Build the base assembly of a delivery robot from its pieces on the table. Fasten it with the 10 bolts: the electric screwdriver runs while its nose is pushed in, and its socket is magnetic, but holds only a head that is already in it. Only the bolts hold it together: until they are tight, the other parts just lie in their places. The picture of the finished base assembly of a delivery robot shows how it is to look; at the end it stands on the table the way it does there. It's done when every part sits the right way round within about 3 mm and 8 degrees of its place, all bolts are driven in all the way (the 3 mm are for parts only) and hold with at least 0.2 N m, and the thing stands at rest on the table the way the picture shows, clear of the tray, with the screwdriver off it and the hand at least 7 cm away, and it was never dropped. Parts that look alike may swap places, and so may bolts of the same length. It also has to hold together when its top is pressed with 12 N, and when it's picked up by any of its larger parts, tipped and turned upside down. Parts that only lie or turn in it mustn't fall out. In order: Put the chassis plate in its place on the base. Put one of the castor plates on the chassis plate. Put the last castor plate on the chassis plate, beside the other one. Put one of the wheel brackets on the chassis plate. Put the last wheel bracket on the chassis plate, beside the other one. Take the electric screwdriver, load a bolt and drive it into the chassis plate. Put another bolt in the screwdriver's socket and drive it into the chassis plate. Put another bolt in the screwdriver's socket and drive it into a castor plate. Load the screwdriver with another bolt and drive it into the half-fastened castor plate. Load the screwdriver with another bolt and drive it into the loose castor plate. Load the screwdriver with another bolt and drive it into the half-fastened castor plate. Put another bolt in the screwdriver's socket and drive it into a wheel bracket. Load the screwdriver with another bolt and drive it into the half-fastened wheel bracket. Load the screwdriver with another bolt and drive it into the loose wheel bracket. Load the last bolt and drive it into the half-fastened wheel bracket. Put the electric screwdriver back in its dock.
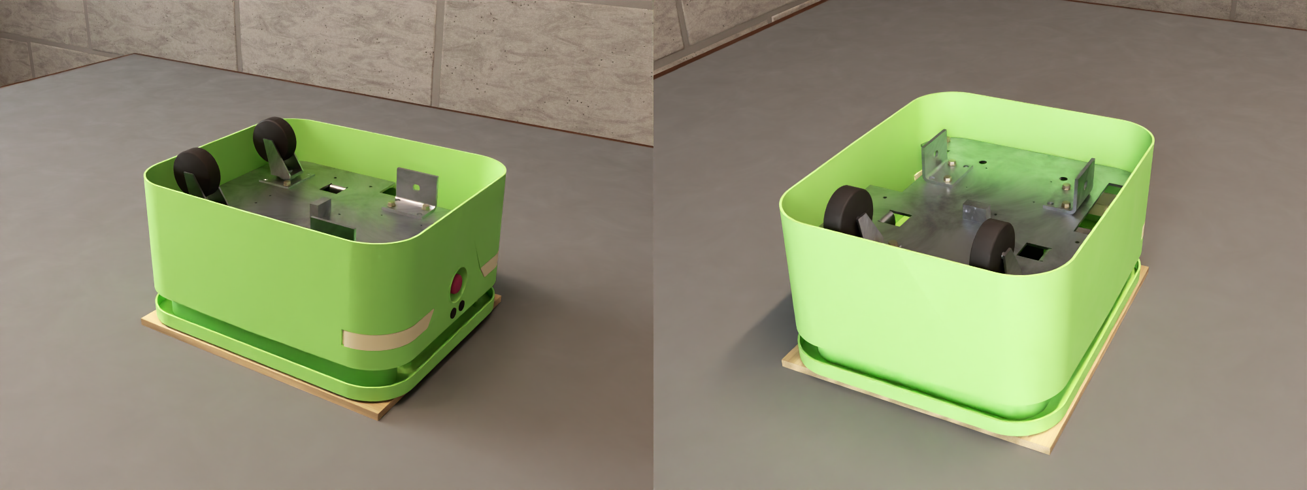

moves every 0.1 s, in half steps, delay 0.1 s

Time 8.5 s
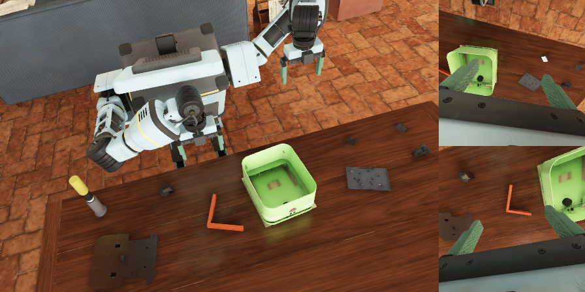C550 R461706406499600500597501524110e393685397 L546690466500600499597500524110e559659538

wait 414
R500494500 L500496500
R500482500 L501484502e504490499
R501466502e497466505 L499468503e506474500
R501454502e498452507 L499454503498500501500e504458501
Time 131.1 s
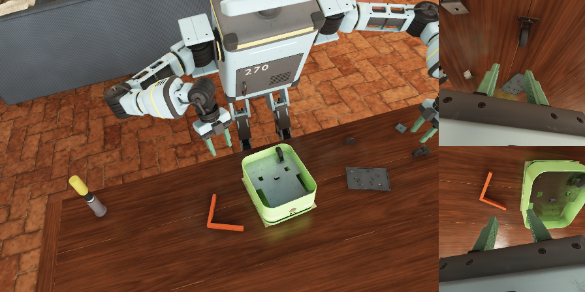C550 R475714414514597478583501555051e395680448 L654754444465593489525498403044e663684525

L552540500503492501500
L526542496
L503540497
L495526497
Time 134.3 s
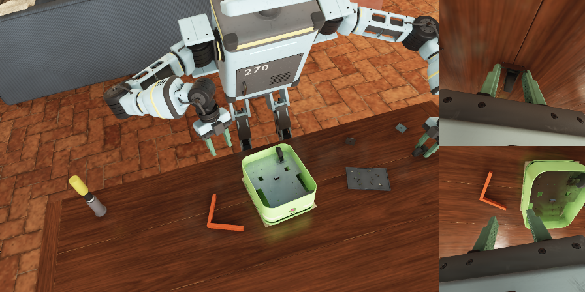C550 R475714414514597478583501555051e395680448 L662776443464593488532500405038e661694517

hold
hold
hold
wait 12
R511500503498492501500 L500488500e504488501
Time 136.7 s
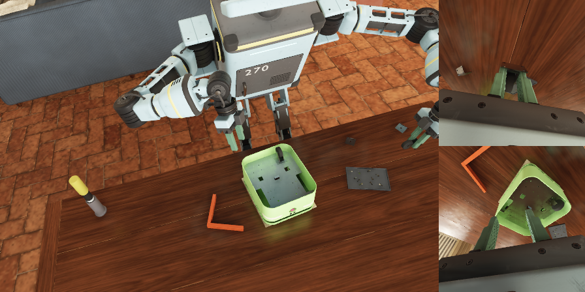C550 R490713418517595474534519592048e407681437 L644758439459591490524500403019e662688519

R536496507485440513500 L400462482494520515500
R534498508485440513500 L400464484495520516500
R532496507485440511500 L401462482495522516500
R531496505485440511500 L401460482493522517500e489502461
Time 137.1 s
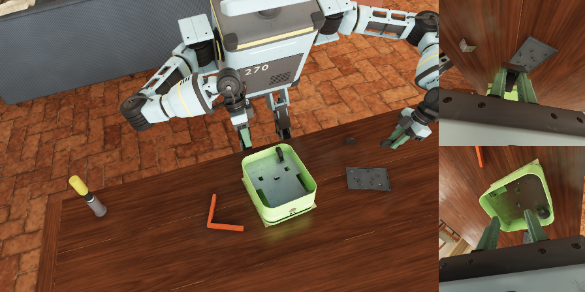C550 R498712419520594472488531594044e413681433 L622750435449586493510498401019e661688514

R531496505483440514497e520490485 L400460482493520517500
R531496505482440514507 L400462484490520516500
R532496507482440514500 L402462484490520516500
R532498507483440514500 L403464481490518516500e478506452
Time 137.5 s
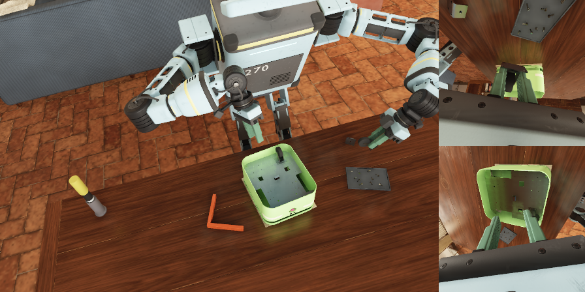C550 R505711421524592470444538574041e418679430 L600741431438579497494492401019e658689505

R531498505483440512500 L401462482492518515500
R531496505481442513500 L403462481492516515500
R532496507479442513496 L406464482492512513500
R532496507479440513500 L417466483493510511500e472500454
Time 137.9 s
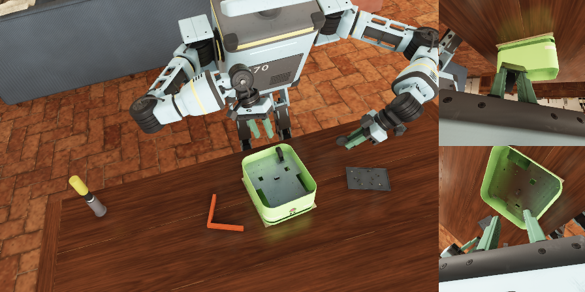C550 R512710422528591469415539535041e423678427 L578733426430571502482484403019e653691494

R532498507479440513500 L428470486496508508500
R532498507479442513500 L444478489497504505500
R532496508477442514500 L460484492497502503500
R534494508477442514500 L477490495
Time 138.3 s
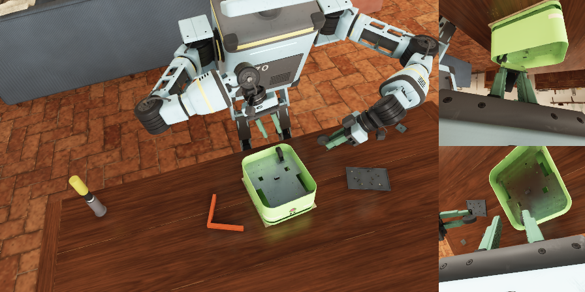C550 R519710424533589469406531488037e427678425 L562727423426567503477480405019e647691484

R536494507477442514497e522486491 L491496499
R536496507475444512500 L497500499501500502500
R537496509475444512500 L500500500
R540494508475444512500
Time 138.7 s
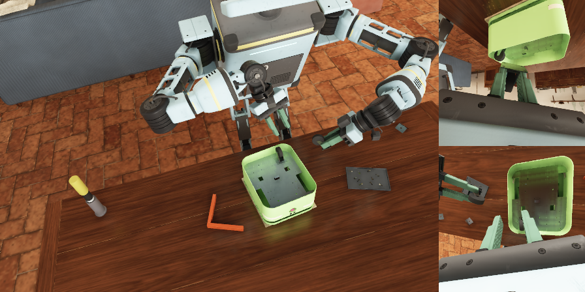C550 R527709426538587468419515444034e433675423 L559726422425566503477479405019e646691482

R542494507475444512500
R547496510473444513500
R552494510472444511500
R555502507476452510500
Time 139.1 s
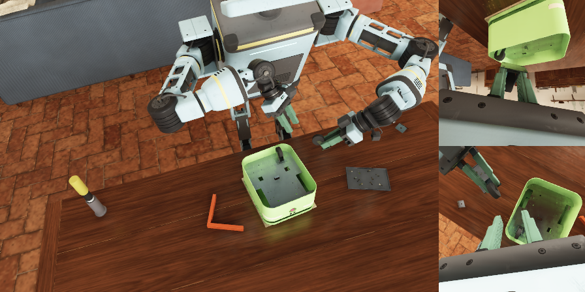C550 R536708428544584469450494414034e440673421 L559726422425566503477479405019e646692482

R556516503482464508500
R547522497489478504500
R532526494
R517520494
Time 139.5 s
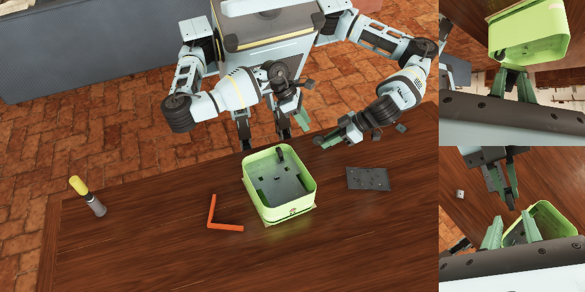C550 R548710429547583470476479405034e449673420 L559726422425566503477479405019e646692482

hold
hold
hold
hold
hold
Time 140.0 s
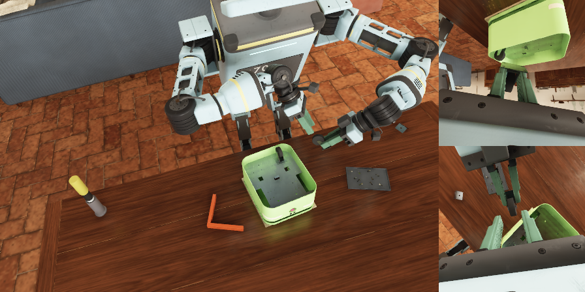C550 R550713428548582470477479405034e451675419 L559726422425566503477479405019e646692482

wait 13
R503506497498498501497
R510516492
R515524489498500501500
R517526488
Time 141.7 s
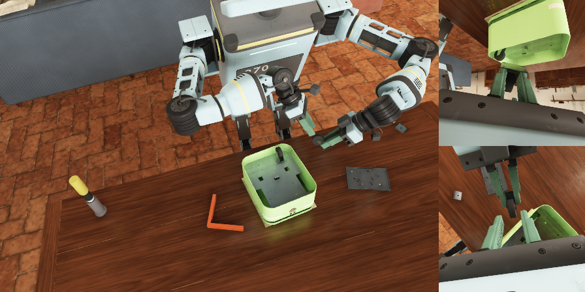C550 R552715427548582469477478405031e452675419 L559726422425566503477479405019e646692482

R515524489498500501497
R512522492
R509518495
R505510496
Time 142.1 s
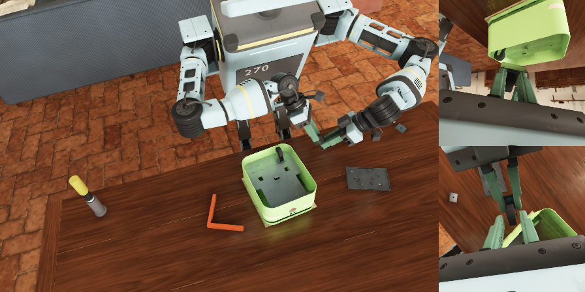C550 R555720425547582468477477405028e455678419 L559726422425566503477479405019e646692482

R503504497
hold
hold
R500498500500500500472
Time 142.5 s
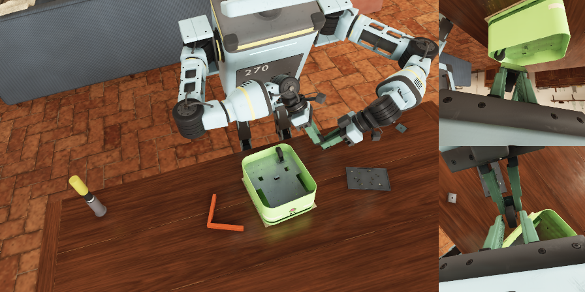C550 R555721424547582468477477405028e456679419 L559726422425566503477479405019e646692482

hold
hold
hold
hold
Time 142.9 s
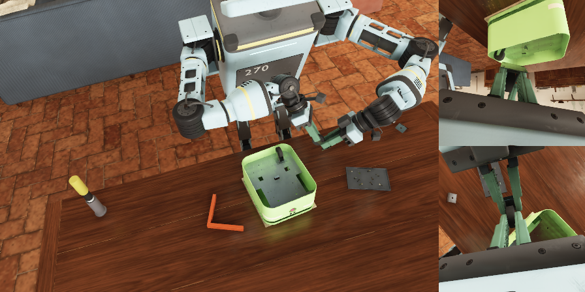C550 R555721424547582469477477405012e456679419 L559726422425566503477478405019e646692483

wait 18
L500500500500500500515
L500500500500500500513
hold
hold
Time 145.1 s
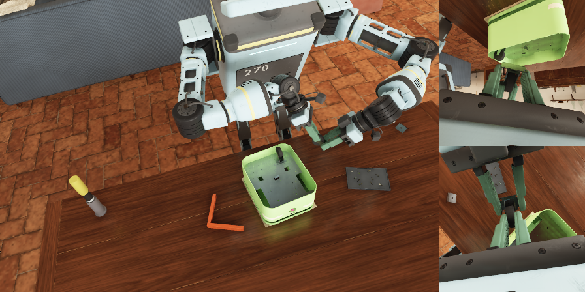C550 R555721424547582468477477405012e455679419 L559726422425566503477478405034e646692483

L506494500
L518484498
L539474502501500497500
L558470510504496494500e526472527
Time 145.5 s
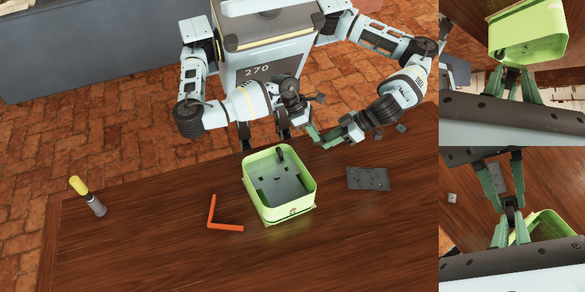C550 R555721424547582468477477405012e456679419 L560724422425566503477478405032e647691483

R492496502500502500500 L564488528513488489500
R479490507503504501500 L562520547523476480500
R458492507511512503500 L552542557529468472500
R432504505523526505500e453494505 L543548553529462467500
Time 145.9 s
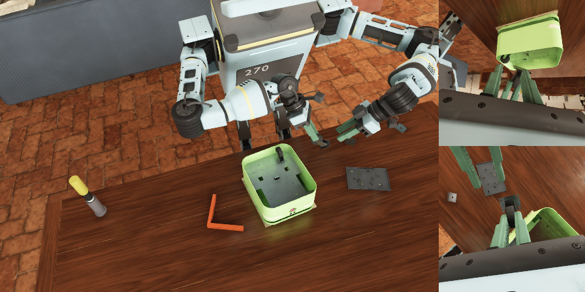C550 R553720425547583468476477406012e454679419 L574723428431572503485490402032e653686492

R419512503532536507500 L536548547529458467506
R418514501535544510500 L533546544527456468500
R422516505536548513500 L535544543525456467511e510482518
R426514505533550517500 L535542543523454467500
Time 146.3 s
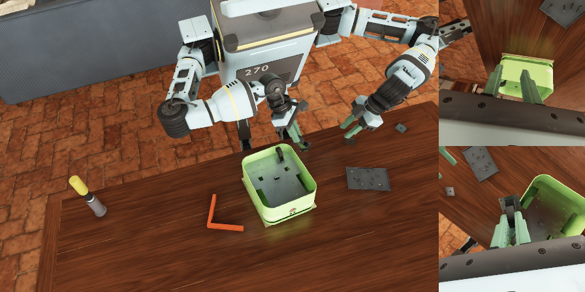C550 R537722425535591476453495412012e443679420 L582733439449586501517512402032e657683499

R426512505531550517500 L535540543519452468515
R425510503529552518500 L533540544517452467500
R419514503526552521500e464492512 L535542543513450468513
R411514504522550522500 L538544544510450467500
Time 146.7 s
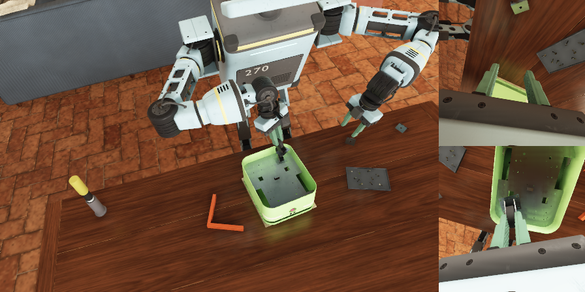C550 R521725426516598489423506436012e436679422 L590742449471596501554517417047e659681503

R417528504516542518500 L540550550507450468508
R434554503511528513500 L539556555503454472500
R458566501506514506500 L534556546501464479500
R483566499 L523556532501480489500
